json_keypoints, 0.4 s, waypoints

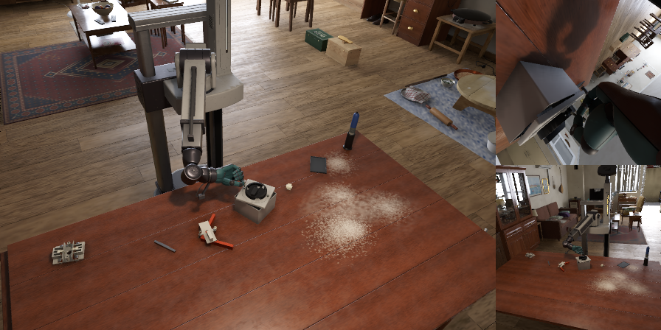R 595 -21 888, 73 68 -7, -65 66 -37, 0, tips 18 41 104, 20 54 103, 6 32 75, -8 29 67, -17 31 60. Base. Camera 1515 -552 1919, -65 38 -66, 48 88 3
{"arm": {"points": [507.2, -103.3, 896.5, 601.1, -28.0, 891.9, 588.0, -14.9, 884.4], "thumb": [18.2, 41.0, 103.5], "index": [20.0, 53.7, 102.8], "middle": [6.4, 32.5, 75.0], "ring": [-8.2, 29.0, 67.2], "little": [-17.2, 31.0, 59.9]}, "base": [0.0, 0.0, 0.000]}

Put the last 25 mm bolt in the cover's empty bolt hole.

{"arm": {"points": [507.4, -102.9, 890.8, 601.4, -27.7, 886.0, 588.3, -14.5, 878.5], "thumb": [18.1, 43.0, 102.4], "index": [20.3, 52.5, 101.3], "middle": [6.4, 32.5, 75.1], "ring": [-7.8, 29.2, 65.7], "little": [-16.0, 31.2, 60.1]}, "base": [0.1, -0.2, 0.000]}
